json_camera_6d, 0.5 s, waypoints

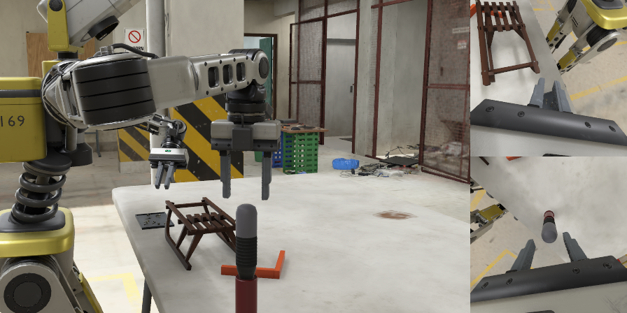R 18 60 862, 0 99 16, 98 3 -19, 56. L -213 81 1474, -12 77 -62, -99 -3 15, 17. Base. Camera 447, 0 -99 -16
{"right": {"position": [0.018, 0.060, 0.862], "rotation": [0.191, -0.157, 0.969, 0.982, 0.032, -0.189], "gripper": 0.056}, "left": {"position": [-0.213, 0.081, 1.474], "rotation": [-0.100, -0.632, -0.769, -0.988, -0.030, 0.153], "gripper": 0.017}, "base": [0.000, 0.000, 0.000]}

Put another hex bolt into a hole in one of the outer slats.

{"right": {"position": [0.018, 0.060, 0.862], "rotation": [0.197, -0.157, 0.968, 0.980, 0.033, -0.195], "gripper": 0.056}, "left": {"position": [-0.241, 0.144, 1.523], "rotation": [-0.124, -0.789, -0.602, -0.965, -0.045, 0.257], "gripper": 0.017}, "base": [0.000, 0.000, 0.000]}
